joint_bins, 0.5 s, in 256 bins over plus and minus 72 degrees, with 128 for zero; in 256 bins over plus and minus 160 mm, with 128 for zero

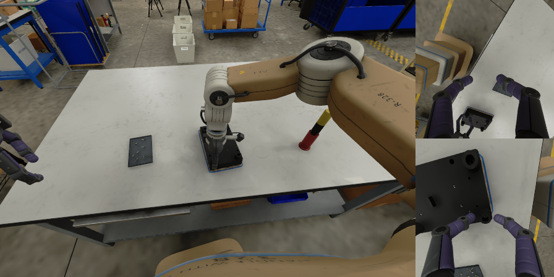R joints 92 9 -109 79 -71 3 -2, 420 -131 65, 1 1 -100, -96 29 -1, 34, tips 0 -26 146, 0 25 146. L joints 136 36 -123 110 -74 31 4, 370 291 277, 0 1 -100, 90 43 0, 44, tips 0 30 146, 0 -30 146. Torso joints 487. Base. Head -15 50. Camera 97 -19 591, 62 -17 -77, -26 -97 0

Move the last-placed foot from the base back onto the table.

127 128 128 128 129 127 128 69 128 128 129 128 131 129 128 128 128 128 128 128 128 89 128 128 128 128 128 128 128 128 128 128 128 128
